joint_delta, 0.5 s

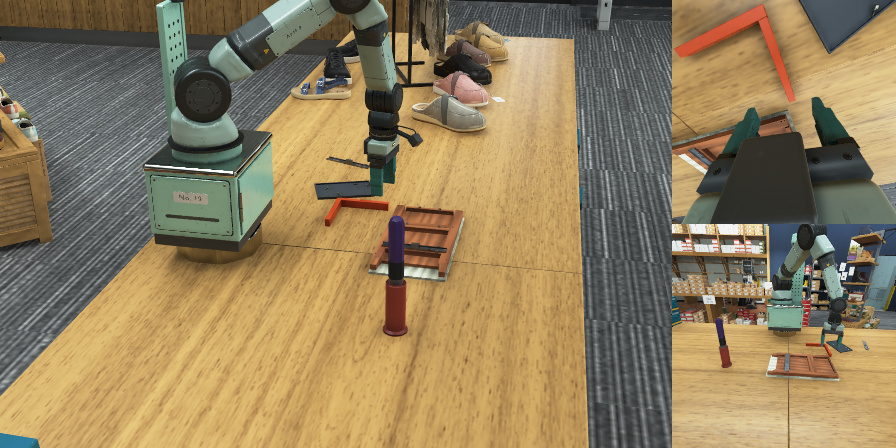R joints -24 52 21 112 -43 25 -92, 334 260 73, 0 0 -100, 17 99 0, 76. Camera 688 -1697 901, -21 88 -43, 97 23 -1

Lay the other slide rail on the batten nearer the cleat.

R370537518399548561605500
